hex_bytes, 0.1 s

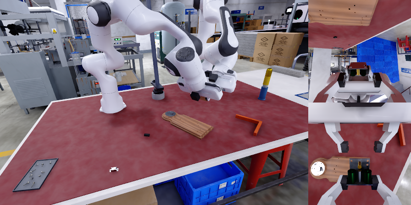R 220 325 698, 40 81 42, 72 0 -70, 40. L 267 322 742, -57 57 -59, 72 0 -70, 49. Camera 519, -2 44 90, 100 6 0

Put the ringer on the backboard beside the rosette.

7F57F280A8097F47C19FD87285D759800800800624
